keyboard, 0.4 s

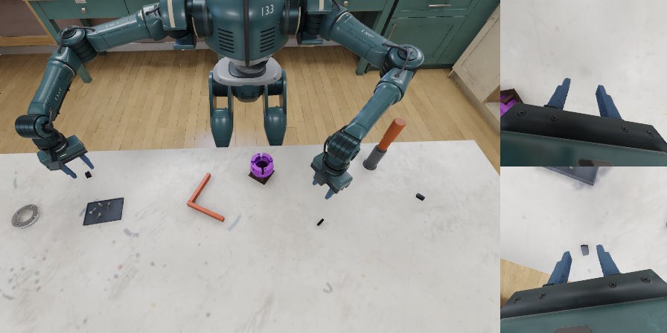R -575 673 445, 0 100 0, -77 0 -64, 47. L 220 671 367, -1 100 0, 53 1 -85, 49. Base. Camera 724, -1 83 56, 100 1 0

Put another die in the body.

L> r12 s17 e18
